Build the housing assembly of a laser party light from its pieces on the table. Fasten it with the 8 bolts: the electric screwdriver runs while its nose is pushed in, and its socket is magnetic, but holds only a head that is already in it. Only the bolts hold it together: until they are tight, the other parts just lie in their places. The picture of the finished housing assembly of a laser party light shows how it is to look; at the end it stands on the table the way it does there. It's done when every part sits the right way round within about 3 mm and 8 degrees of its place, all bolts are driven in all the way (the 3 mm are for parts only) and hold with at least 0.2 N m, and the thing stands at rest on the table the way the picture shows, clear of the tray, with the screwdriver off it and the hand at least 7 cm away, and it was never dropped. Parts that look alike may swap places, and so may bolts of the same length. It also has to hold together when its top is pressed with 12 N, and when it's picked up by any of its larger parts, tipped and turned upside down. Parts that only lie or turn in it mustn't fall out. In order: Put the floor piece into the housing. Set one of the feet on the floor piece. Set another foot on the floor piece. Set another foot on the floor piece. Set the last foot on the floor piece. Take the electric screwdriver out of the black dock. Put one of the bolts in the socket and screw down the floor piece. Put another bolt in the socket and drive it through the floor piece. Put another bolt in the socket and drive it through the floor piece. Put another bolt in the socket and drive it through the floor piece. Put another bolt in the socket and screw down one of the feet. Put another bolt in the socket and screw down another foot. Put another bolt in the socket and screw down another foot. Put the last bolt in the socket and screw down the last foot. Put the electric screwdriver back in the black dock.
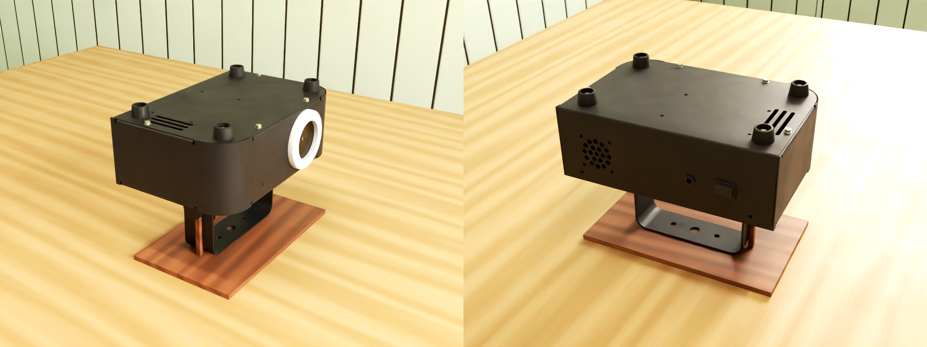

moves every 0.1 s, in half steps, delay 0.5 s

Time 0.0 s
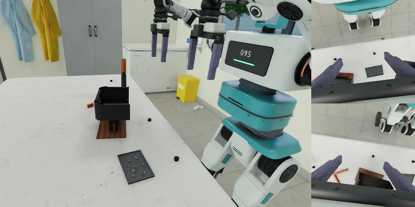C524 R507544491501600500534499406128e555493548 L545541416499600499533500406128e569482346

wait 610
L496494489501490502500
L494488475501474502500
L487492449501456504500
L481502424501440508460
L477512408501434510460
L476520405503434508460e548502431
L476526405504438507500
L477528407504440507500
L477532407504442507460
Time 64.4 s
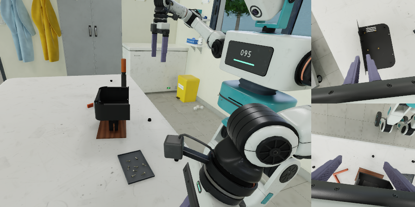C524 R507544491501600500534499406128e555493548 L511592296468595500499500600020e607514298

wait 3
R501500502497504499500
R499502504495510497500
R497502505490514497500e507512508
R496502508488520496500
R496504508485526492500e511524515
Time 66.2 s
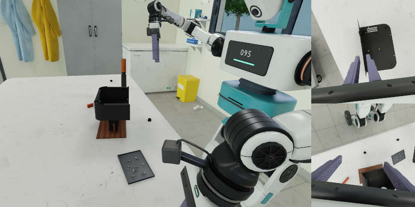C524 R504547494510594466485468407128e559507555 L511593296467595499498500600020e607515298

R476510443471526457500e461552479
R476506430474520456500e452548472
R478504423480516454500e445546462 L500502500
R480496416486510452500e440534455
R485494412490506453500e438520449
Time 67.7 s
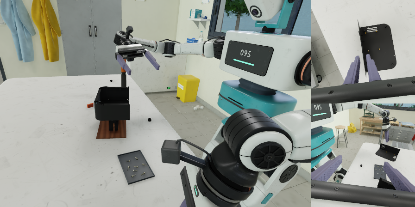C524 R491548442552537423415511448128e524536529 L511593296468595499498500600020e606515298

R497480459525508494500e490448459
R494480464523508494500e493454462
R495478472520508497500
R495482479517508501500e502460474
R494488483515508499500
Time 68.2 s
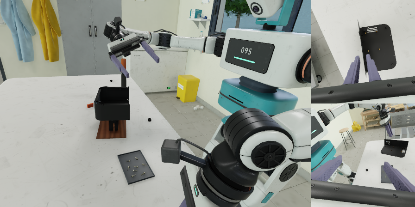C524 R491541424559545432419539455128e514523512 L511593296467595499498500600020e606513298

R494486487511506501500e502472482
R497490492506504500500
R499496496504504501500
hold
R499500498
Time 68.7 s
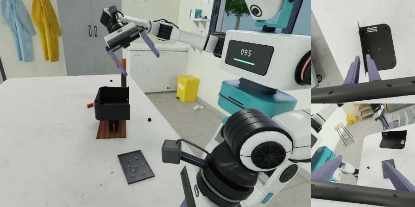C524 R489537416555556438418549470128e512511502 L511594296468595499498500600020e606514298

hold
hold
hold
hold
hold
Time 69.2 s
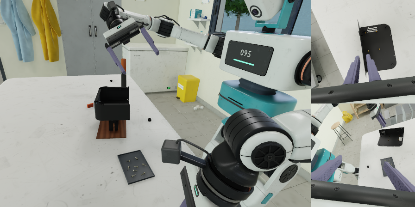C524 R489535414553559440417550476128e513506500 L511593296467595499498500600020e606515298

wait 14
R498498494499502498500 L499506498
R496498487500508494460 L497514499501500502500
R496498487500508494460 L491528499
R498500494499504498460 L487540498
L482548498500498500500
R498500501500500500460 L480552498
R500498500500500500460 L481552500
R499500498500500500460 L485546499
R500500500500500500460 L487534500
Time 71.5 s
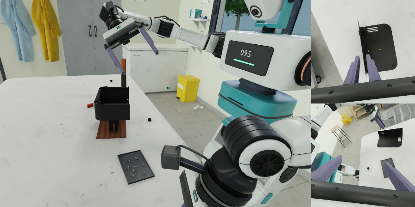C524 R488534413553557438418553479128e513507499 L510596296467594500498500600020e606516298

R500500500500500500460 L489524499
R500500500500500500460 L493516498
R500500500500500500472 L497510499
L498504501
hold
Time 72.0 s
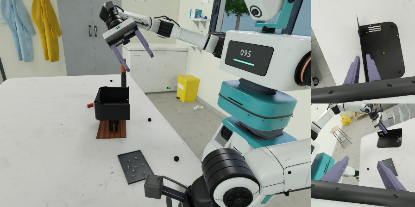C524 R488534412553557437418553479085e513507499 L505610295467594500497500600020e598522300

hold
L500500500500500500480
hold
hold
hold
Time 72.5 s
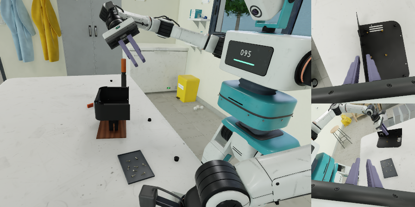C524 R488534412553557437418553479020e513507499 L504614295467594499497500600020e596524301

hold
hold
hold
hold
hold
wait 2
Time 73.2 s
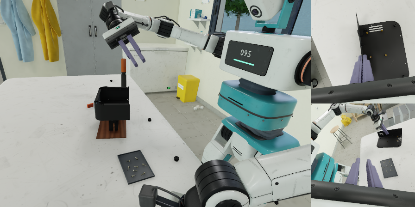C524 R488534412553557437418553479020e513507499 L503614295467594499497500600001e596524301

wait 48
L500496500
L500488500
L500472500
L499454503504498501500e508476497
L501442515515490501500
L504440530532474502500
L510446547547462501500
L512450561554456498500
L516454571558454495500
L516460577558456491500
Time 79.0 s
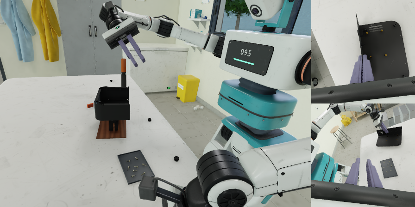C524 R488534412553557437418553479020e512507499 L504608296467594501496498600001e597522301

L514464580559458488500
L514464580560460484500
L516466579559462480500
L516464583558464478500
L517466583559466476500
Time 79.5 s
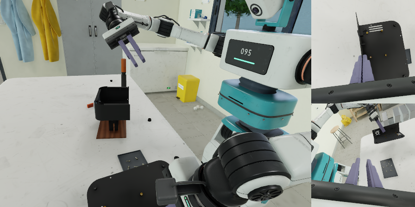C524 R488534412553557437418553479020e512506499 L506594311463588530460456580001e604520298

L517466581559468474500e516508497
Re501500496 L516466579558472472500
Re502506493 L515466582557476470500
Re504512492 L513468582558478466500
Re504508492 L512464580558480466500
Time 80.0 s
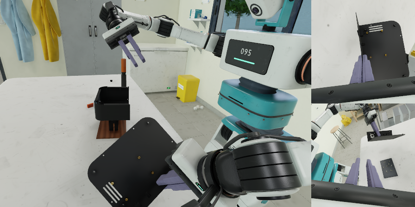C524 R488534412553557437418553479020e512506499 L510586332461570560428437528001e610522296

R504496494e502508489 L512466580557484464500
R507494478500498500500 L514466580557488462500e492522501
R513494458e500498470 L512466580557492462500
R521488438501498502500 L510464579557494462500
R529492425 L512470580556498460500
